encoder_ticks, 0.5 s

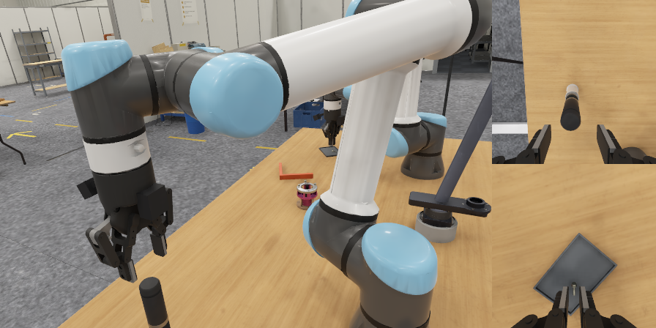R joints -34 1 136 137 90 161, 441 -520 61, 0 -1 -100, -26 -97 1, 13. L joints -57 -14 112 98 90 -57, 386 667 283, 1 0 -100, 0 -100 0, 56. Camera 34 938 586, 48 -79 -38, -87 -49 -8
1658,2054,3599,3604,3074,3877,13,1402,1886,3321,3163,3069,1402,56

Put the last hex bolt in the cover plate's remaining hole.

1658,2067,3607,3626,3073,3872,13,1402,1886,3321,3163,3069,1402,56
